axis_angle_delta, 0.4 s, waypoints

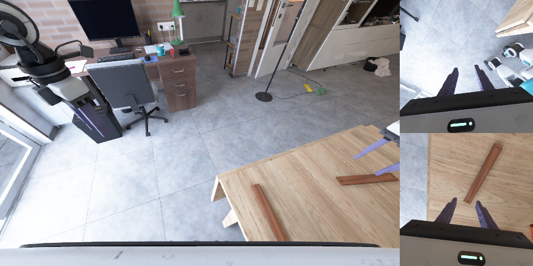R 375 -623 118, 0 1 -100, -92 -39 -1, 59. L 426 315 258, 0 0 -100, -49 -87 0, 50. Base. Head 0 50. Camera 147 0 567, 64 0 -77, 0 -100 0

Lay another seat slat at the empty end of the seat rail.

right position: -1.4 -7.8 -3.5; rotation: -0.03 0.01 -1.00 16.7; gripper: 5.3
left position: 0.0 0.0 0.0
